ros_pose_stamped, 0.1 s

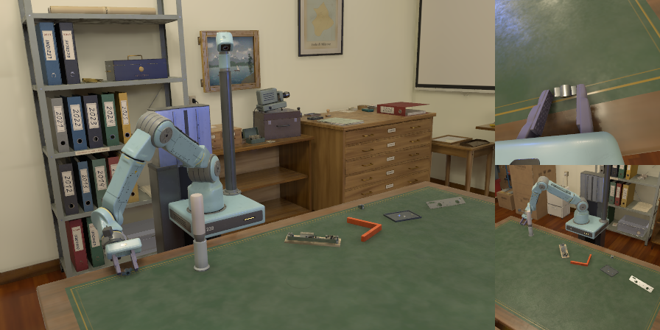R 421 -456 15, 81 -6 -59, -7 -100 0, 39. Base. Camera 1634 -710 608, -84 49 -24, 51 86 -4
pose: {position: {x: 0.4207, y: -0.4563, z: 0.0154}, orientation: {x: 0.890, y: -0.031, z: 0.454, w: 0.017}}
gripper: {position: 0.0391}
base: {forward: 0.0000, left: 0.0000, turn_left: 0.000}

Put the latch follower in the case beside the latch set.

pose: {position: {x: 0.4207, y: -0.4564, z: 0.0144}, orientation: {x: 0.890, y: -0.030, z: 0.455, w: 0.017}}
gripper: {position: 0.0281}
base: {forward: 0.0000, left: 0.0002, turn_left: 0.000}
